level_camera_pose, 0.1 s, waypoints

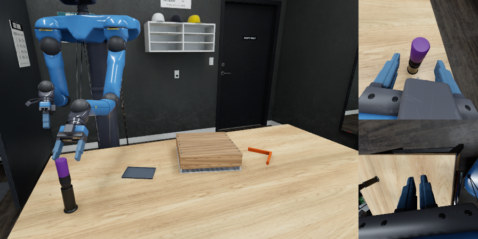R -719 367 1079, 13 86 -50, -35 51 79, 12. L -414 359 699, 1 64 -77, -100 0 -2, 70. Base. Camera 1317, 0 30 95, 100 1 0
R320592520513586450465551579012 L396590425501564423400500498070 B500500500

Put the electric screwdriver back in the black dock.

done
